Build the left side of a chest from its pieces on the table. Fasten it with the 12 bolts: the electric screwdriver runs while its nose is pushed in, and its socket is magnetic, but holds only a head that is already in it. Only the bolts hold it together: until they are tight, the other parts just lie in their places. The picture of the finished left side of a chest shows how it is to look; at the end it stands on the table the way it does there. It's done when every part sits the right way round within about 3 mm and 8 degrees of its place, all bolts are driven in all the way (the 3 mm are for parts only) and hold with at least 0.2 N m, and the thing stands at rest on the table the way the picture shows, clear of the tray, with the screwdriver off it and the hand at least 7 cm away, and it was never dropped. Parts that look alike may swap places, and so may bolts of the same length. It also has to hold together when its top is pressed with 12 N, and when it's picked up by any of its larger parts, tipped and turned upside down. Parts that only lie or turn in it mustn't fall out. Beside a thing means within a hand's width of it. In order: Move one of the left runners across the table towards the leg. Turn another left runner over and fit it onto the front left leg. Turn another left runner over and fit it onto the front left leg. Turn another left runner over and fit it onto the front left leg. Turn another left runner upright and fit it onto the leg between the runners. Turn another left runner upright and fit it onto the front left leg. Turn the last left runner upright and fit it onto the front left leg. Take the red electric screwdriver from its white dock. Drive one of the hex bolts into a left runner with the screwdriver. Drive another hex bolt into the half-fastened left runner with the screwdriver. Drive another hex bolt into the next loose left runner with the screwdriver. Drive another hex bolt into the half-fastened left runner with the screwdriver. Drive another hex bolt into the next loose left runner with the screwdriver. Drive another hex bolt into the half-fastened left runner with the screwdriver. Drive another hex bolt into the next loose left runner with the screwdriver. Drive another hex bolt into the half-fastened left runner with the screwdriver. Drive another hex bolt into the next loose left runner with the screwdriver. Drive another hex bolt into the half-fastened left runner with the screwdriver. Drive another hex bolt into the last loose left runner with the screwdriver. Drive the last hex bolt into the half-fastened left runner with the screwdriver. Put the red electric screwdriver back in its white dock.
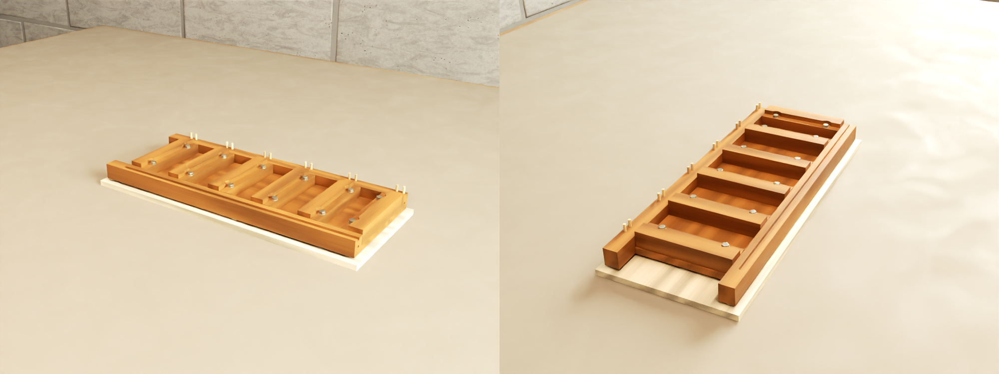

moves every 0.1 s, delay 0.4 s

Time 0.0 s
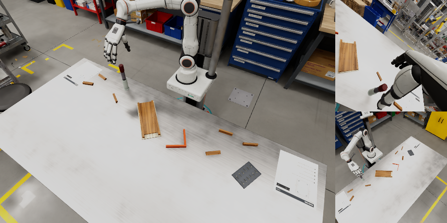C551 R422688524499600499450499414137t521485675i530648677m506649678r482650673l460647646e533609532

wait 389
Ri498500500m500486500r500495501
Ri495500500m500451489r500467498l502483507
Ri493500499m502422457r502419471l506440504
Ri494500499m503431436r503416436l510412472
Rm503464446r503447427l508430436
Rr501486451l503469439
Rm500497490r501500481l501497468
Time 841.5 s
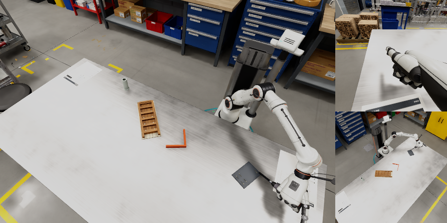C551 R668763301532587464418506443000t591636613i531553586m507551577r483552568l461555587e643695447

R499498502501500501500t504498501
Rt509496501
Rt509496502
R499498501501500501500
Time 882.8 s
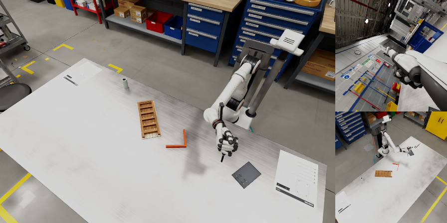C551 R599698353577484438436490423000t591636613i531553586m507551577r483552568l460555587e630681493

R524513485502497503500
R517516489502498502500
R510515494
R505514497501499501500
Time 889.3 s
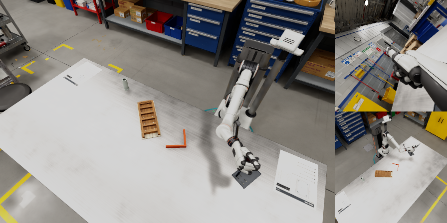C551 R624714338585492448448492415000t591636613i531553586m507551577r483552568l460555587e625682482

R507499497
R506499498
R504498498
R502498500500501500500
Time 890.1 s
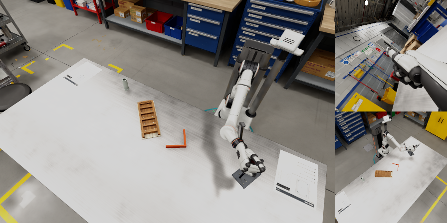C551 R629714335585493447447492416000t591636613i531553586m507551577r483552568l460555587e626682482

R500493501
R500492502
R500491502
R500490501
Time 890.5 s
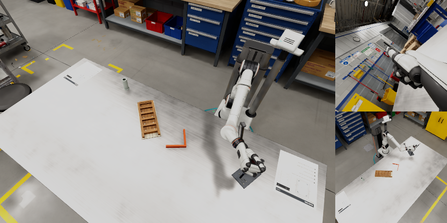C551 R629714335584493447446492416000t591636613i531553586m507551577r483552568l460555587e626682482

R500490501
R500494501500500501500
hold
hold
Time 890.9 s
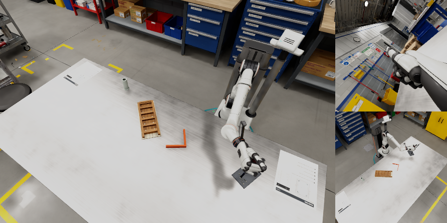C551 R629711335584492447446493416000t591636613i531553586m507551577r483552568l460555587e627682484

hold
hold
hold
hold
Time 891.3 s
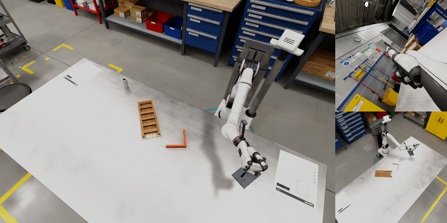C551 R629709335584492447446492416000t591636613i531553586m507551577r483552568l460555587e627682484

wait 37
R500498500
R503496496502501503500
R508496490505501505500
R516501483508502509500
R520508476511503512500
R522512473513504513500
R521516473514504514500
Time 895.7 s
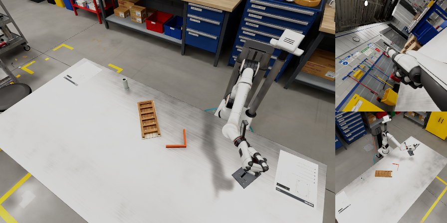C551 R630709333584495446446493416000t591636613i531553586m507551577r483552568l460555587e627682484

R520519473514504514500
R517520474513505514500
R514518478511504513500
R511515482509504511500
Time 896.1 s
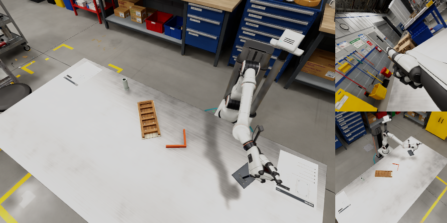C551 R639715322582517445444498417000t591636613i531553586m507551577r483552568l460555587e627682482

R509514486508503510500
R508514488507503509500
R507515488508503509500
R507515488508502509500
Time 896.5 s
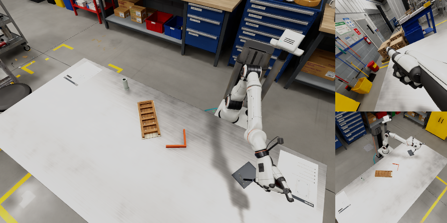C551 R646725311574540447440503420000t591636613i531553586m507551577r483552568l460555587e628683474

R506516487508502509500
R506519487509503509500
R505522486510503511500
R506525484511503513500
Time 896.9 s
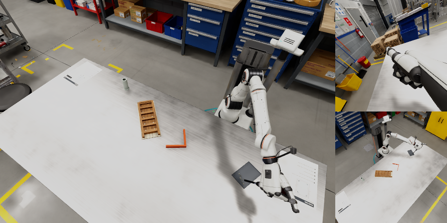C551 R650734304566556450437505423000t591636613i531553586m507551577r483552568l460555587e629686465

R505529484512504514500
R504530486512504513500
R503528489511503512500
R501525492509502510500
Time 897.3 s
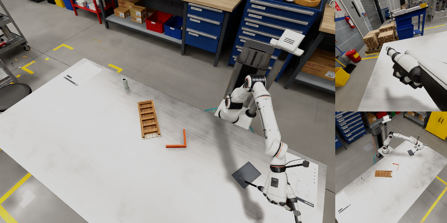C551 R652744298557569456434507425000t591636613i531553586m507551577r483552568l460555587e631689458

R501522495507502508500
R500517498504501505500
R500512499502500503500
R499508500
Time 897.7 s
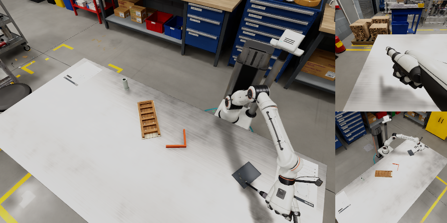C551 R653758292543584467429508430000t591636613i531553586m507551577r483552568l460555587e635696444

R499504501
hold
hold
hold
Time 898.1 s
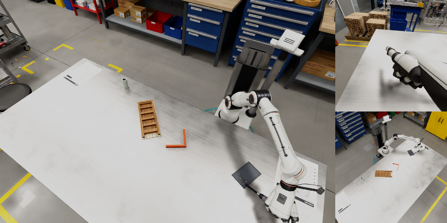C551 R653767290538588471428508431000t591636613i531553586m507551577r483552568l460555587e636701438

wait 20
R499499502
hold
R498500503
R497500504
R497499504
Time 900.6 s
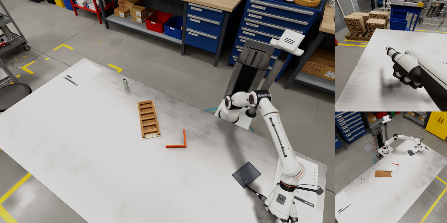C551 R653767291538588471428508431000t591636613i531553586m507551577r483552568l460555587e636701438

R497498504
R498498504
R498499503
R498499503
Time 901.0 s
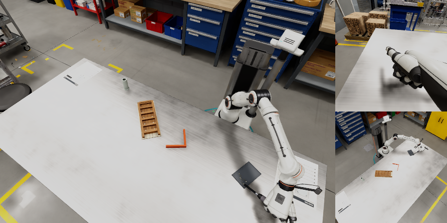C551 R652768291538588471428508431000t591636613i531553586m507551577r483552568l460555587e636700438

hold
R499498503
R499498504
R498498504
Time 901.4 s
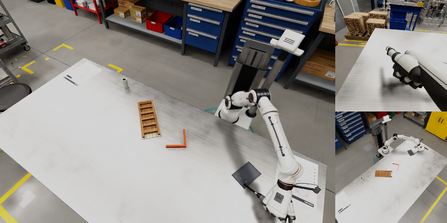C551 R651769292538588471428508431000t591636613i531553586m507551577r483552568l460555587e636699439

R498498503
R498499503
R498499504
R497498505
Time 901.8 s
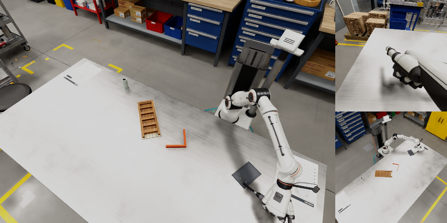C551 R651769293537588471428508431000t591636613i531553586m507551577r483552568l460555587e636699440

R496498506
R495498507
R494498507
R494498507
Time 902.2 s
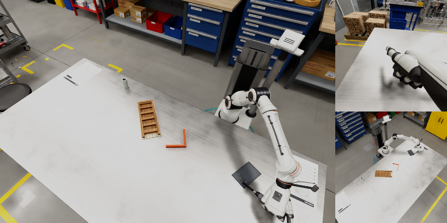C551 R650769294537588471428508431000t591636613i531553586m507551577r483552568l460555587e635698441

R494498508
R494498509
R494498508
R495498508
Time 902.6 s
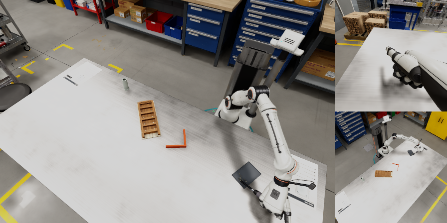C551 R648769297537588471428508431000t591636613i531553586m507551577r483552568l460555587e635697443

R496498507
R496498507
R496498506
R497497505
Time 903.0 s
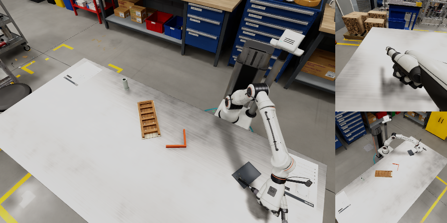C551 R645769300537588471428508431000t591636613i531553586m507551577r483552568l460555587e634695446

R497498504
R498498503
R498498503
hold
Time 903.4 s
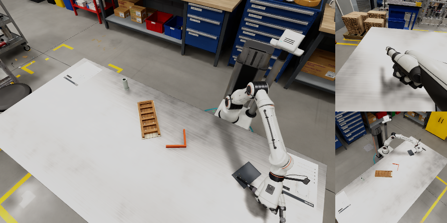C551 R644769302537588471428508431000t591636613i531553586m507551577r483552568l460555587e633693448

hold
R499497501
hold
R499496501
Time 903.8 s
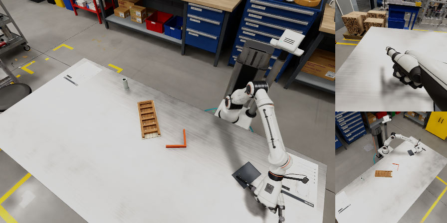C551 R643769303537588471428508431000t591636613i531553586m507551577r483552568l460555587e633693449

R499495502
hold
R500497502
hold
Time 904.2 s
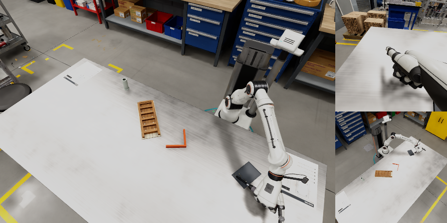C551 R643769303537588471428508431000t591636613i531553586m507551577r483552568l460555587e633693449

R501497500
R501497499
R502497498
R502497497
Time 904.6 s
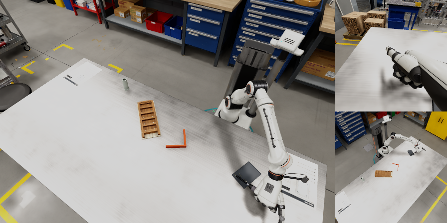C551 R643768303537588471428508431000t591636613i531553586m507551577r483552568l460555587e633693450

R502497498
R502498499
hold
hold
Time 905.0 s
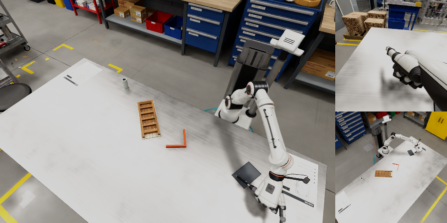C551 R644768302537588471428508431000t591636613i531553586m507551577r483552568l460555587e633693449

R499497501
hold
hold
hold
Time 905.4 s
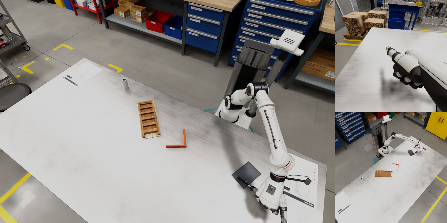C551 R645767301537588471428508431000t591636613i531553586m507551577r483552568l460555587e633694448

hold
hold
hold
hold
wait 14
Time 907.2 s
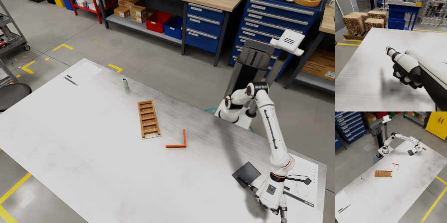C551 R645767301538588471428508431000t591636613i531553586m507551577r483552568l460555587e633694448

hold
hold
hold
hold
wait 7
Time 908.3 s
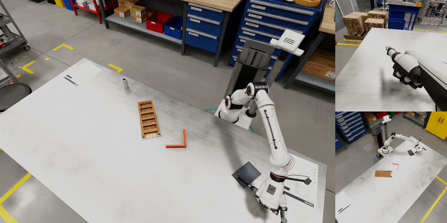C551 R645767301538588471428508431000t591636613i531553586m507551577r483552568l460555587e633694448

hold
R499495502
R498486503
R494478505500501501500
R488473508499501500500
R481472512498501500500
R474474517496502499500
R469478522495503499500
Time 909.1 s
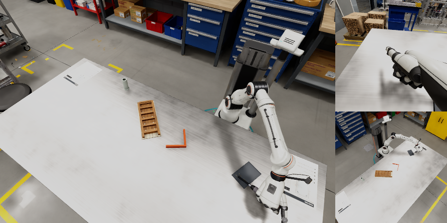C551 R644763302537588470427508432000t591636613i531553586m507551577r483552568l460555587e633693449

R463480526494503498500
R459479529494503498500
R457480530494503498500
R457481531494504499500
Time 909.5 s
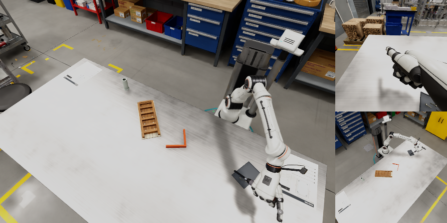C551 R635753307538585464426505433000t591636613i531553586m507551577r483552568l460555587e631689456

R457482531494504499500
R458483531494503498500
R458484531495503498500
R460485531495504499500
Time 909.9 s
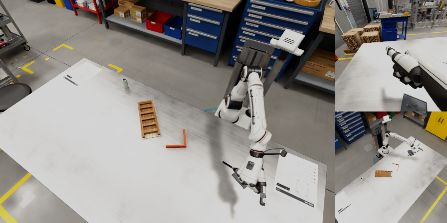C551 R615744320539578452422500437000t591636613i531553586m507551577r483552568l460555587e628683477

R461485532494504499500
R460485532494503498500
R458485532495503498500
R458486531495503498500
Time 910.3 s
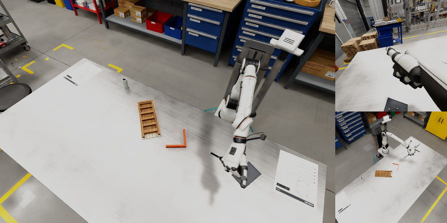C551 R597736333539571441419497442000t591636613i531553586m507551577r483552568l460555587e629681490

R459487531494503499500
R460488531495503499500
R461487531495503498500
R461486531494503498500
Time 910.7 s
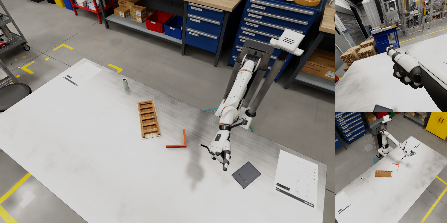C551 R581730345539563433416494446000t591636613i531553586m507551577r483552568l460555587e632681496

R461486532494503498500
R462487532495503498500
R461488532495503498500
R461488532495503498500
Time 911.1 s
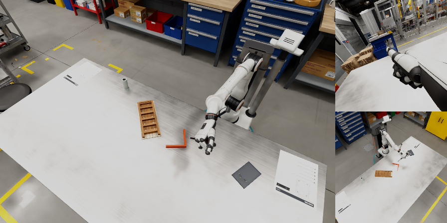C551 R564724358537554425413492451000t591636613i531553586m507551577r483552568l460555587e636682499

R461488534495504498500
R462487535494503498500
R463488534494503498500
R462489534495503498500
